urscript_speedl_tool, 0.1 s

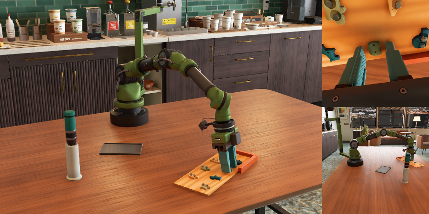R 218 581 1210, 15 98 -10, 58 -1 81, 34. Camera 605, 0 30 95, 100 0 0

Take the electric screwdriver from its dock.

speedl(in_tool([-0.002, 0.005, -0.058, 0.00, 0.00, 0.00]), a=5)
rq_move(162)
